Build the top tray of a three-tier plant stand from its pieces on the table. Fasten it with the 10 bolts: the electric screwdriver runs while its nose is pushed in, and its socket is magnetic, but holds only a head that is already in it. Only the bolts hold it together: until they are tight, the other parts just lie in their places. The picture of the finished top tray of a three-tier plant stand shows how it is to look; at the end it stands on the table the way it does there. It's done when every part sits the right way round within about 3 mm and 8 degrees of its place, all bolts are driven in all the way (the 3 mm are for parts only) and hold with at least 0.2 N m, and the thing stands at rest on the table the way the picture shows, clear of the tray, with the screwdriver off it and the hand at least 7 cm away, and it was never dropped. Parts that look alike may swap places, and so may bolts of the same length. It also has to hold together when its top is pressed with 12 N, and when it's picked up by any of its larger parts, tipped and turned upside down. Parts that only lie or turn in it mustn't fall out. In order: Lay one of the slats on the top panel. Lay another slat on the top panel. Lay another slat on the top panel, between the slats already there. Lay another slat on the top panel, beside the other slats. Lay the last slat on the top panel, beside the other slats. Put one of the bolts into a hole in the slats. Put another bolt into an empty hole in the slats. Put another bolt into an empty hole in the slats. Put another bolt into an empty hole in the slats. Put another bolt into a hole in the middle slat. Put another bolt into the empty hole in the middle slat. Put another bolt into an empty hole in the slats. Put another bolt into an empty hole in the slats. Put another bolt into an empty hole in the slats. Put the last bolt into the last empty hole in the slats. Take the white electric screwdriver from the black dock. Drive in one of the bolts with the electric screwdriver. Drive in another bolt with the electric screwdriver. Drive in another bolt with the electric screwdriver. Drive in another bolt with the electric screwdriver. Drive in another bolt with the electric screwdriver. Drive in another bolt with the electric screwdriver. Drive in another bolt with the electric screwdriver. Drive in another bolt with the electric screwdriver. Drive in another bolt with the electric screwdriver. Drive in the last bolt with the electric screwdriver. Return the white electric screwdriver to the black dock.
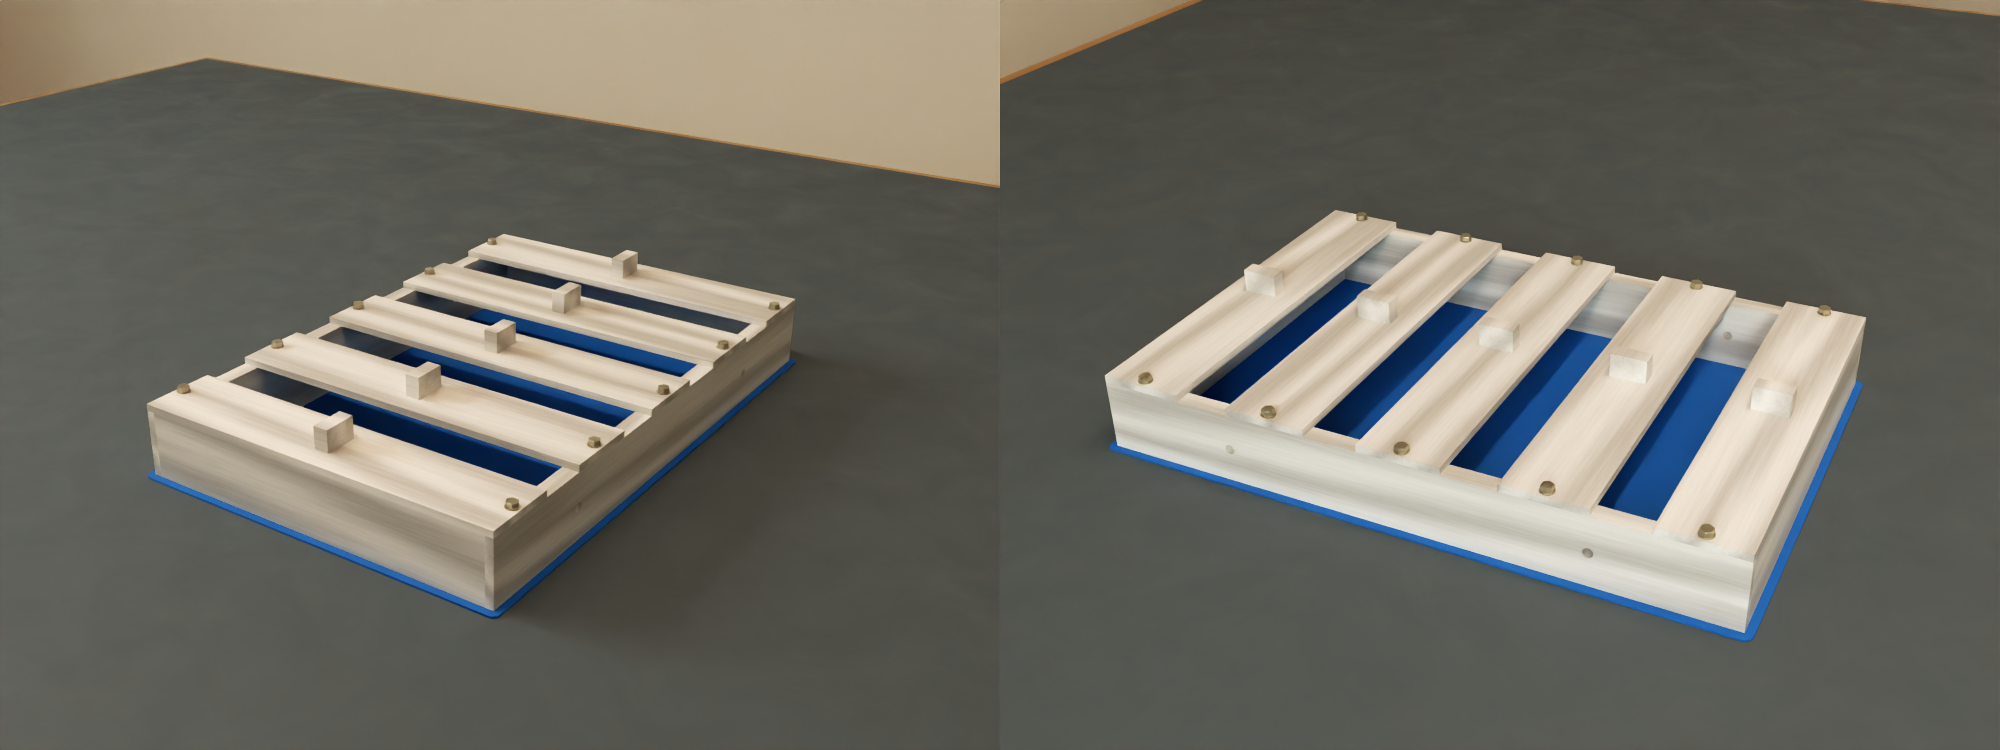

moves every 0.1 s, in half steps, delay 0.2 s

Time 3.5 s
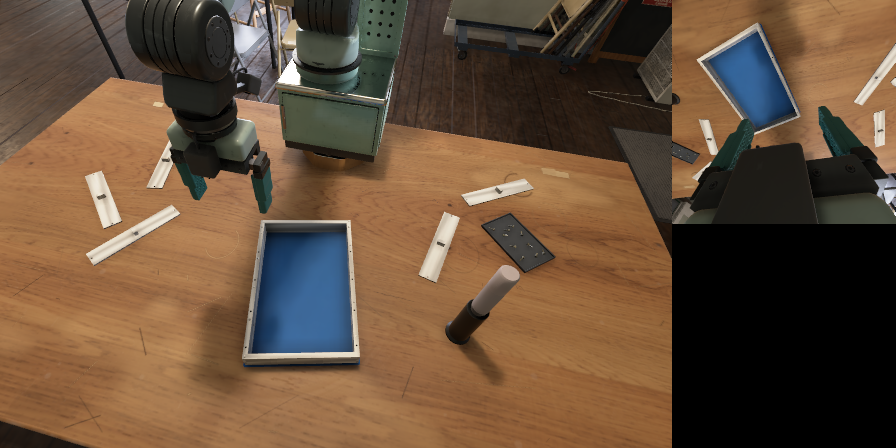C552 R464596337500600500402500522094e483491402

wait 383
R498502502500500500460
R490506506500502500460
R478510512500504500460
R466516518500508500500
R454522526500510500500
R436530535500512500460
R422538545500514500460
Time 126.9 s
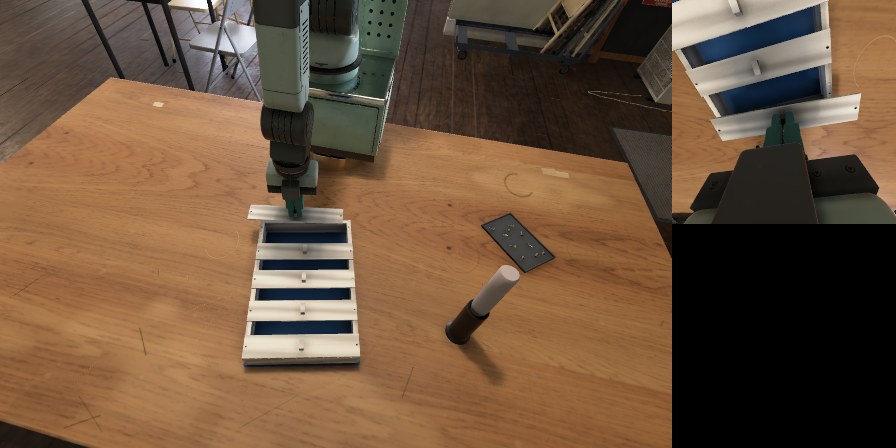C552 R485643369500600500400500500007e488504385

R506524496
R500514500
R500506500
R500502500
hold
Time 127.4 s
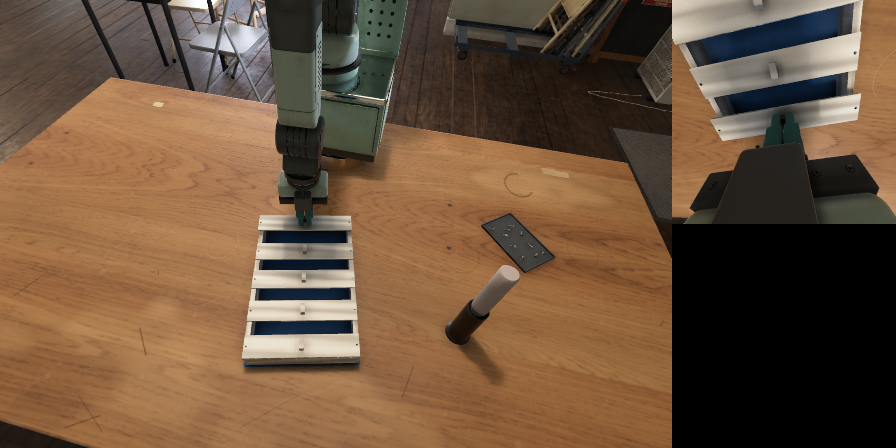C552 R488648369500600500400500497007e490509381

hold
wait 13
R500506500
R500510502
R500514502
R502512500
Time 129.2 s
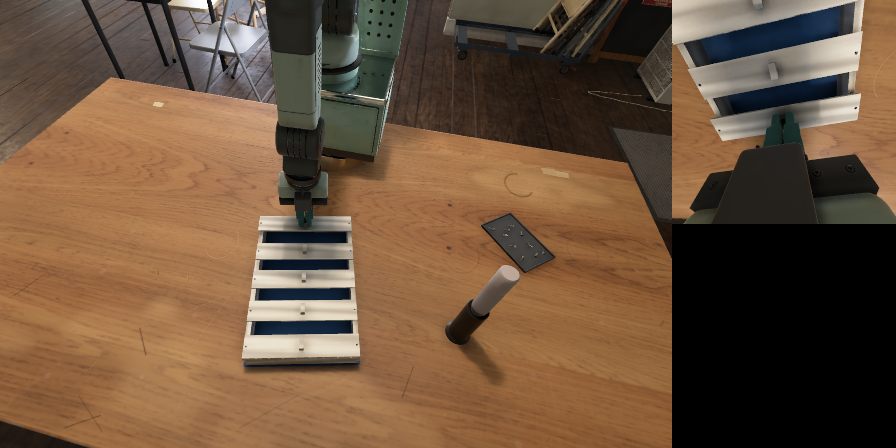C552 R488649369500600500400500498007e489510380

R502510500
R500506500
R498506500
hold
R500506500
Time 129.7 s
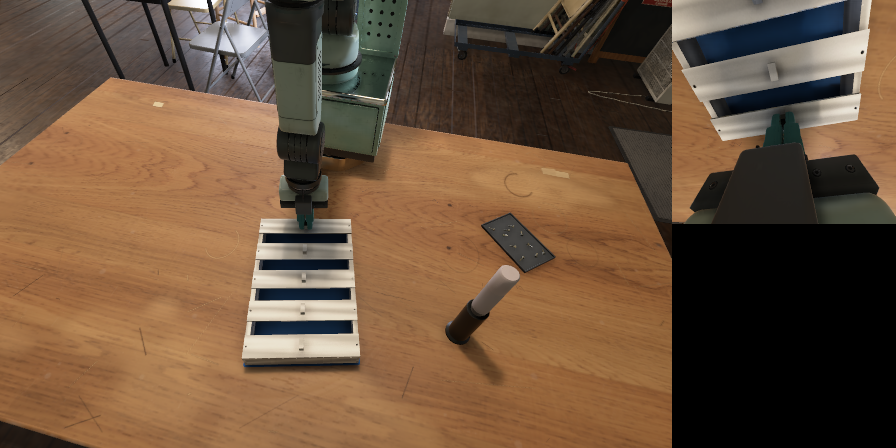C552 R488651369500600500400500497007e489511378

R500504500500500500500
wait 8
R500504500500500500517
R500502500
hold
hold
hold
hold
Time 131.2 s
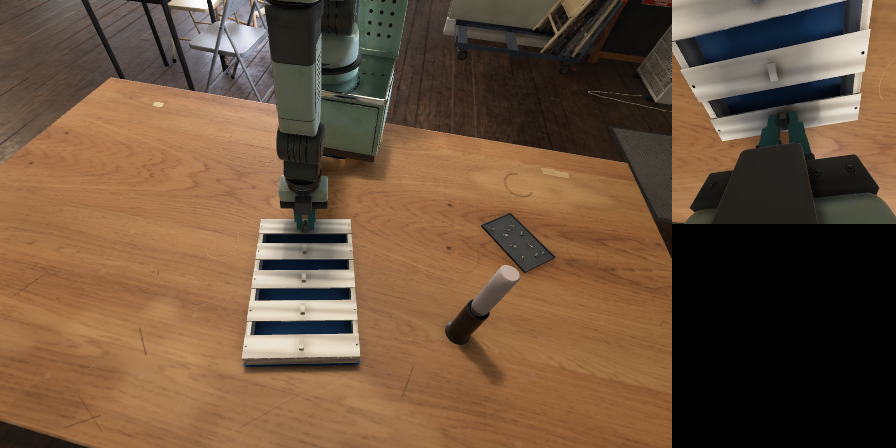C552 R488652369500600500400500497024e489512378

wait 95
R500494500
R500486500500500500487
R510476498500494500500
R528470496498486500500
R548472496496476500500
R562480495494468498500
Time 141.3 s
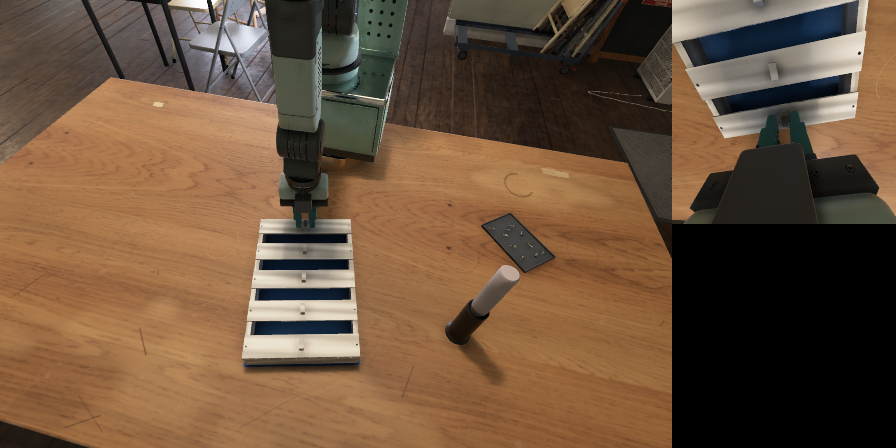C552 R489648368500600499400500495011e492508381

R570486493494464498500
R572490491494462498500
R574492491494462498500
R572492491494462496500
R574490491494462496500
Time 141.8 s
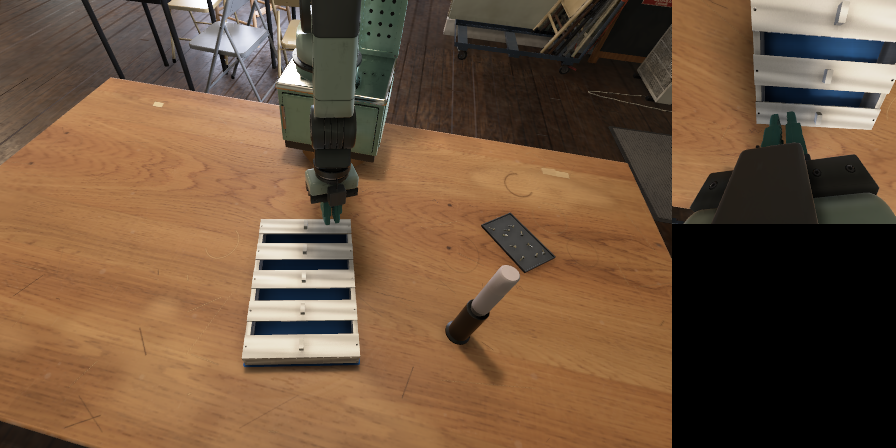C552 R506644367502600495406500466011e504504384

R574490491494462496500
R576490491494462496500
R574490491494464496500
R574492493494464494500
R574494495496462494500
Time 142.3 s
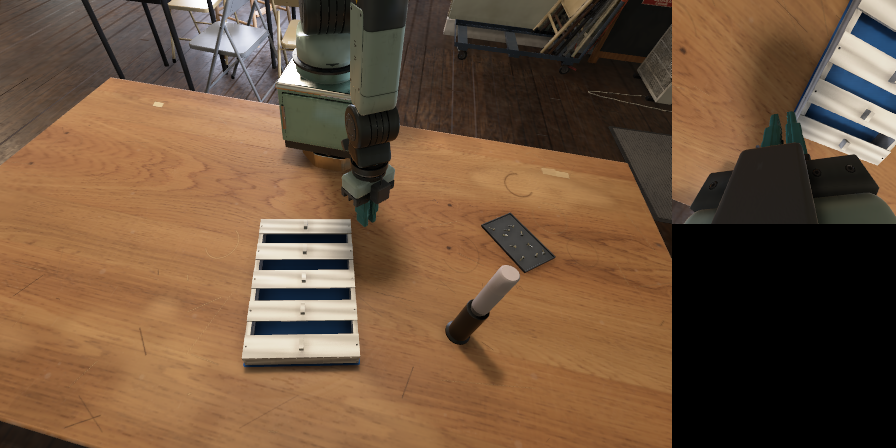C552 R525641365507599491423500436011e513503387

R574494493496462494500
R576496491496462494500
R576498491496462494500
R574498491496462494500
R574498491496462494500
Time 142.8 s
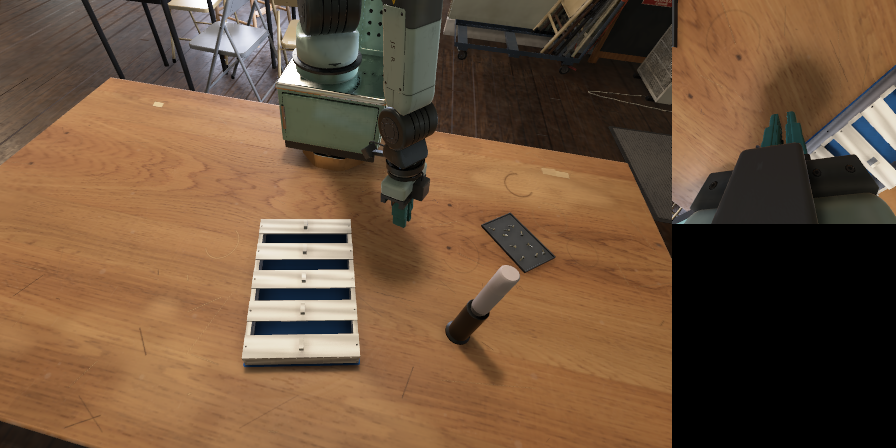C552 R544640363515598491448500415011e518505387

R574500493498464492500
R576502495498464492500
R572502495498462492500
R574504495498462494500
R572506493500464494500
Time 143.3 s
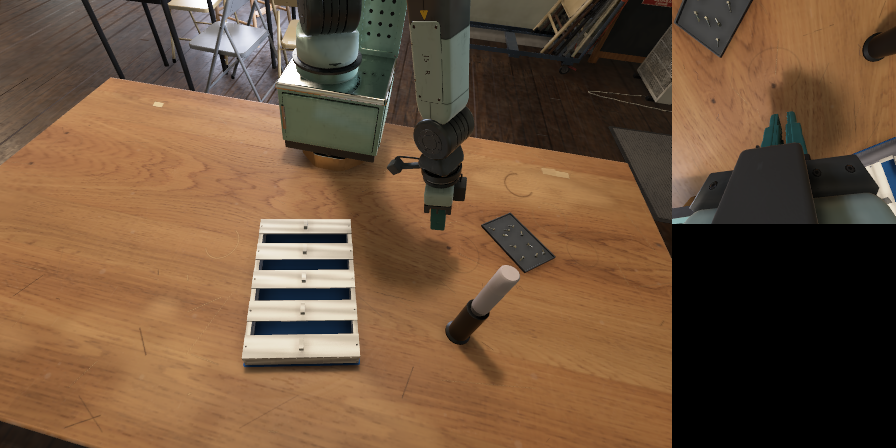C552 R565640362524597495482500402011e520510383

R576506495500462492500
R574508495500462492500
R574510495500462492500
R574512497502462492500
R574512495502462492500
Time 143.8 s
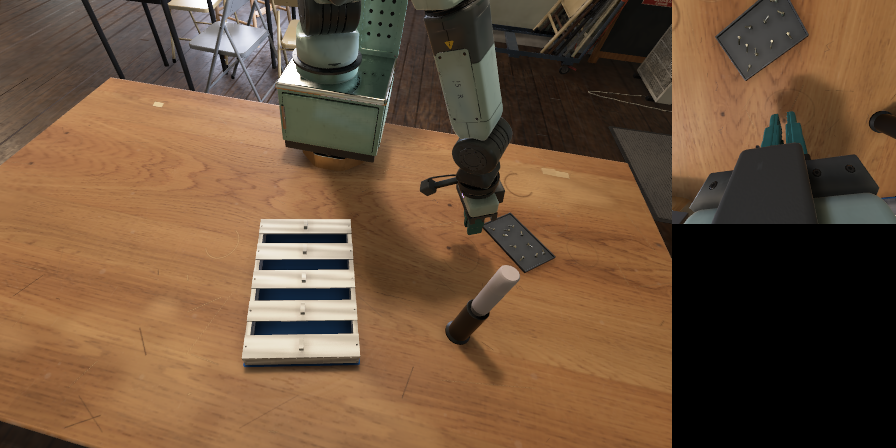C552 R582641361529596503512500401011e521520376

R572510495502464494500
R572510495502464494500
R572510495502462494500
R572512495502462492500
R572512497504464492500
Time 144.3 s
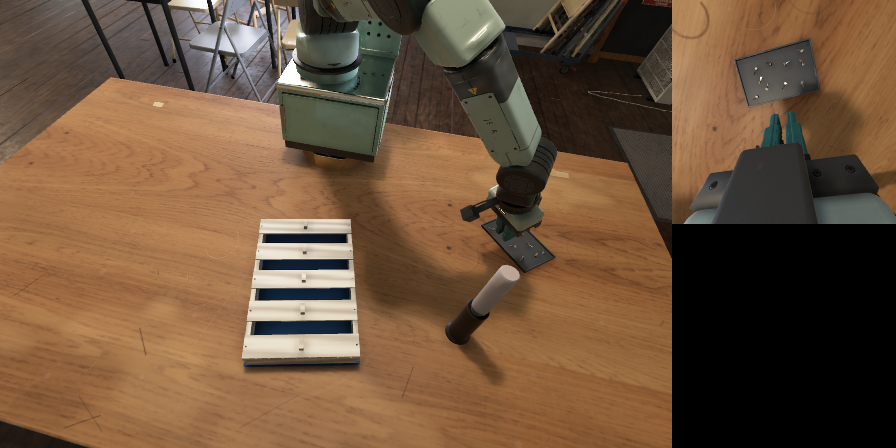C552 R601644360532594516544500410011e525536369

R570512497504464494500
R568512497504464496500
R558514498504470496500
R544516498502478496500
R526516500500486498500
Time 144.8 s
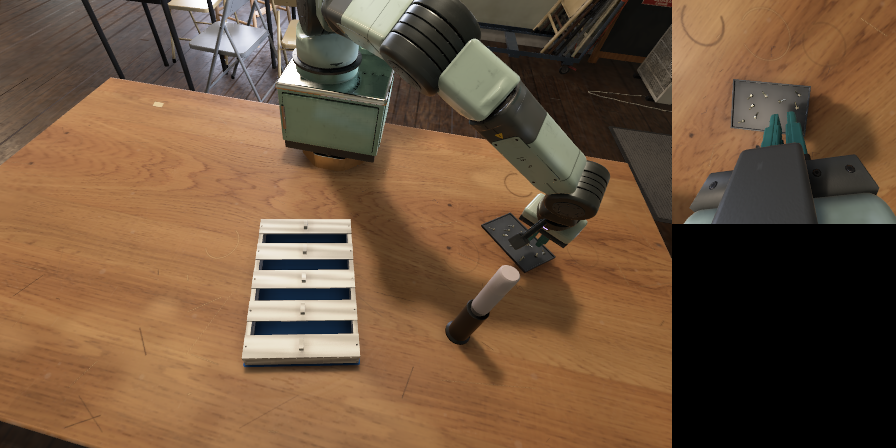C552 R620648359528591530572500431011e536556368

R512516500500494498500
R502512500
hold
R500502500
hold
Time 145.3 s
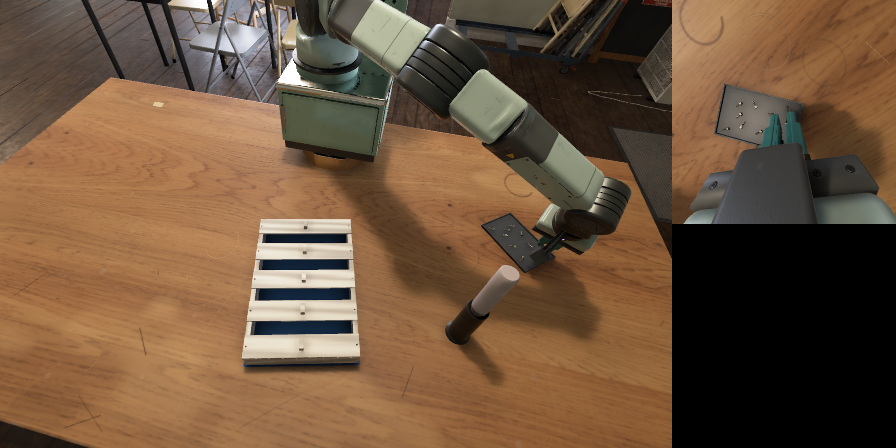C552 R623651359528591532576499436011e540561370

hold
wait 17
R500502500504500498500
R500504500508500494500
R500510500514500488500
R500514500520500482500
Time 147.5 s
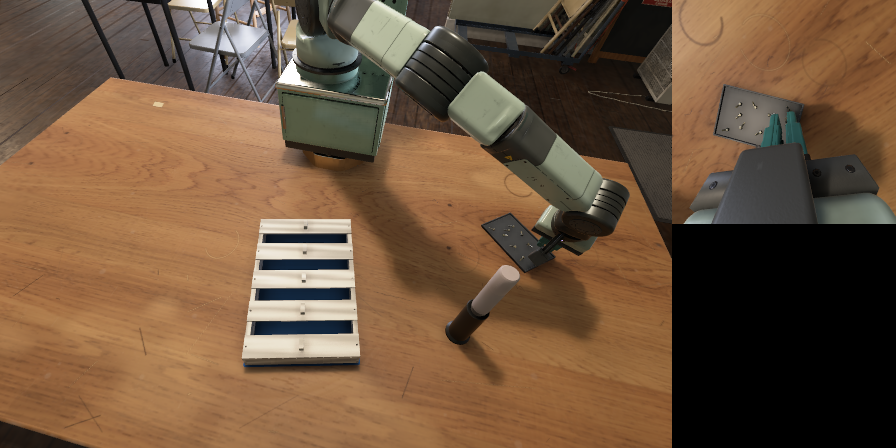C552 R623651359529589534576500435011e539563369

R498518498524500478500
R498516500528500478500
R498516500528500478500
R500516500524500478500
R498516498518500484500
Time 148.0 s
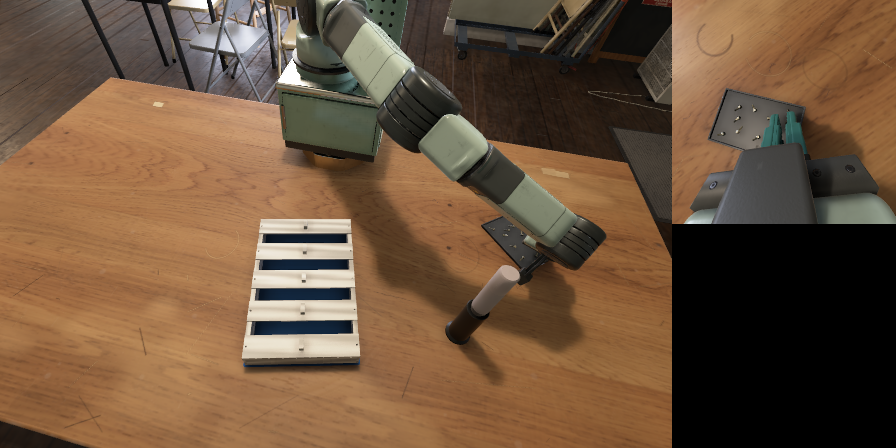C552 R623655359543574552576500435011e534578367

R498516500512500490500
R500514500506500494500
R500512500
hold
R500504500
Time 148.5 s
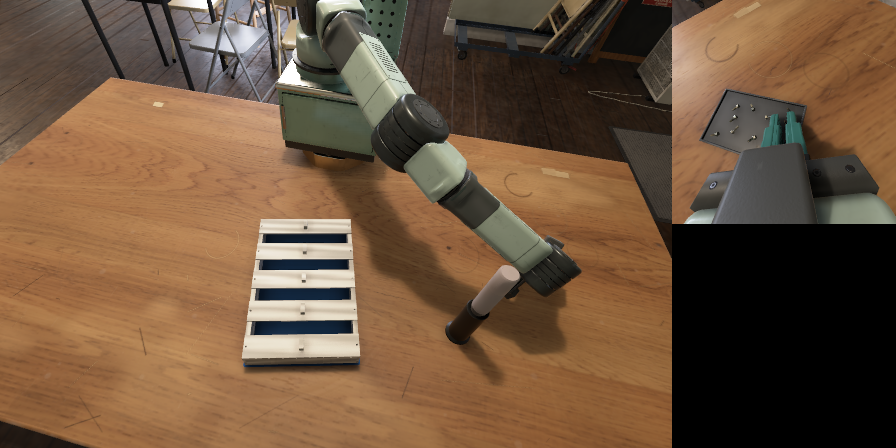C552 R623659359550564558576499435011e534588369

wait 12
R498504500500500502489
hold
hold
hold
hold
hold
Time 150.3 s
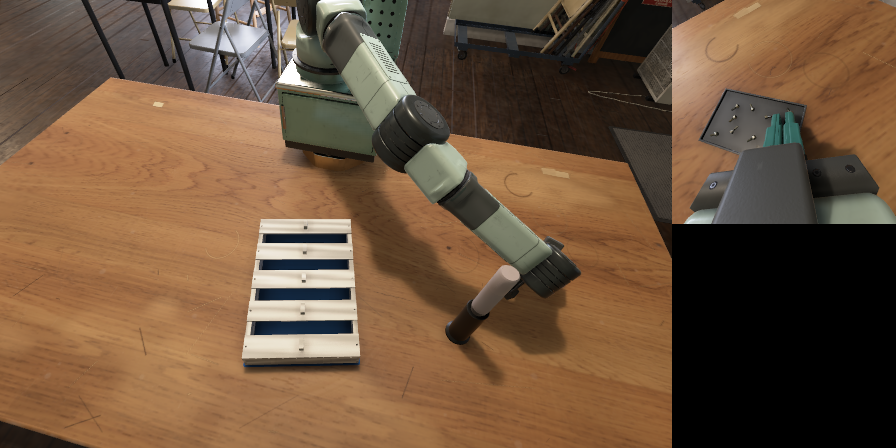C552 R623659359550564559576500435006e534588369

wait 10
R500500500
R500492502
R494480498496502502500
R480470490492502506500
R460470482486502512500
R440476477478504520500
R424486473474506524500
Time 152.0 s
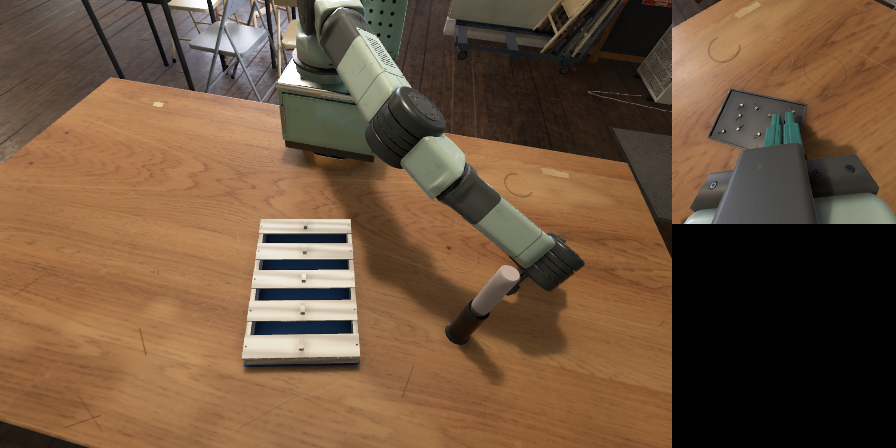C552 R619654357547569554576500435006e528580365

R418492471472506526500
R420496471472504526500
R422494469472504526500
R420494467474506526500
R418494469474506526500
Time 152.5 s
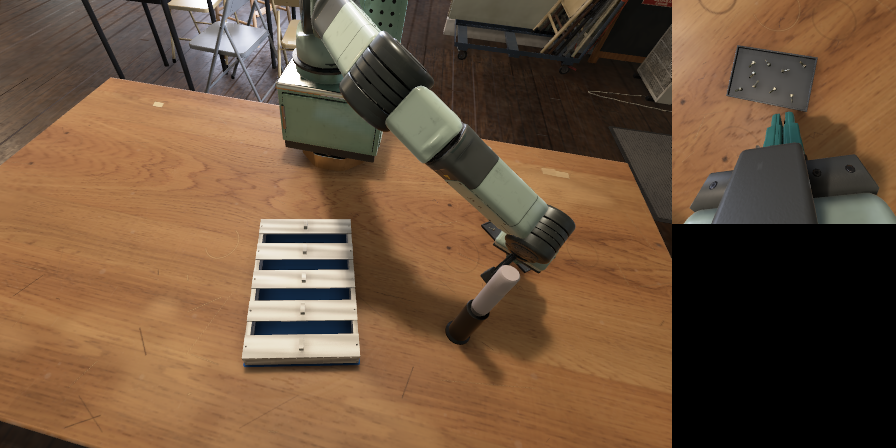C552 R599651350532589533572499431006e518557362

R412494467474506528500
R404492467474506528500
R400490465476506526500
R394488463478506526500e486442518
R394486463482508522500
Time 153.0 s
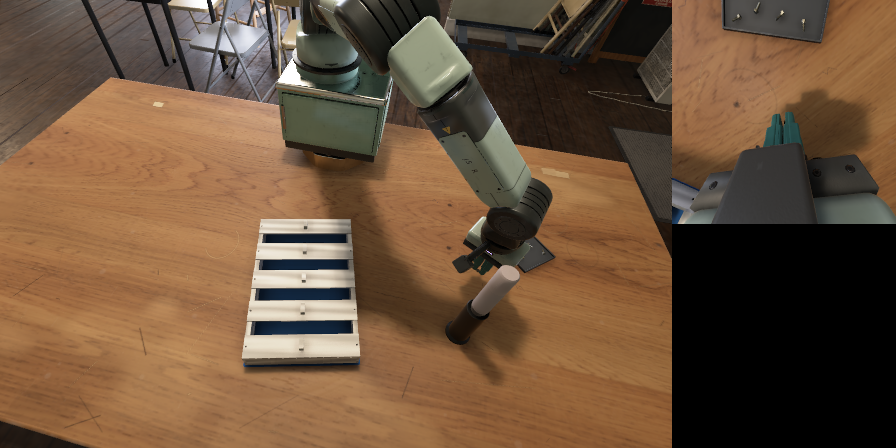C552 R573649340510599508568499427006e516538366

R392486463484508518500
R392486463488508514500
R396488465492506512500
R394486465494508508500
R396486467496508506500
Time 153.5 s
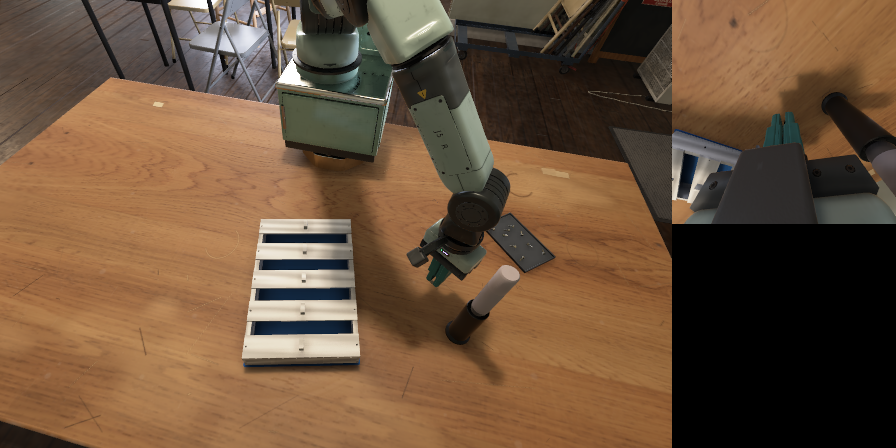C552 R546646330497600497563499423006e508527369

R400486469498508504500
R404488469500506502500
R414492473500506502500
R428496477498506502500
R448504482
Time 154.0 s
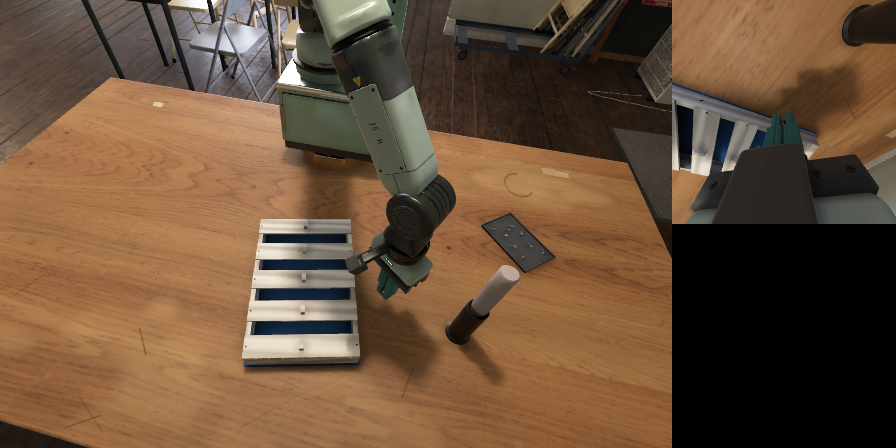C552 R522643322494600496558500419006e494525370

R468512488
R482518494
R494518498
R498514500
hold
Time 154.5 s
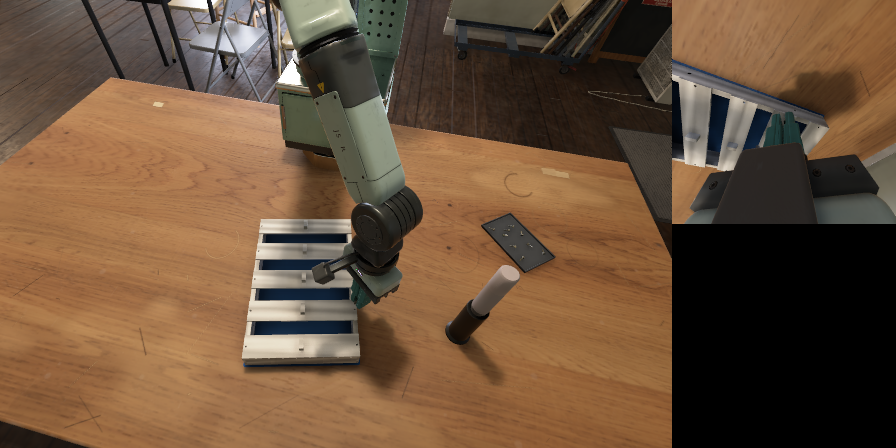C552 R516646320494600495558499418006e490527369

R502502500
hold
hold
hold
hold
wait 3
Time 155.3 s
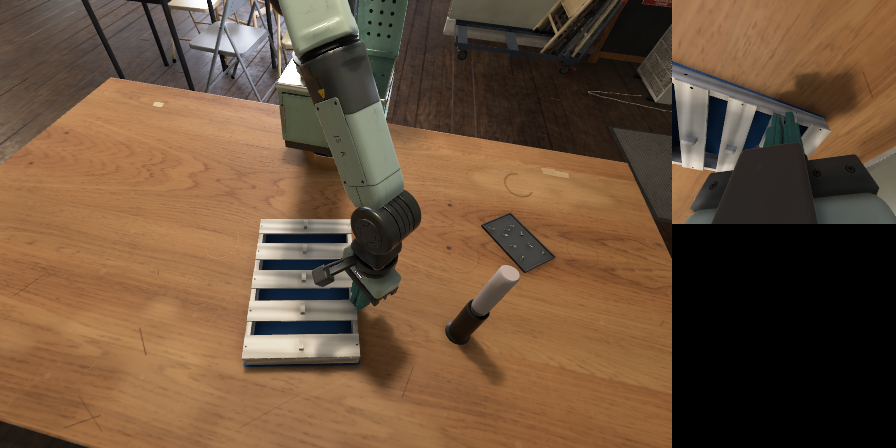C552 R516647320494600495558499418006e490527369

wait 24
R500502500
R498508500
R498512500
R498514498
R500512498
R500510500
hold
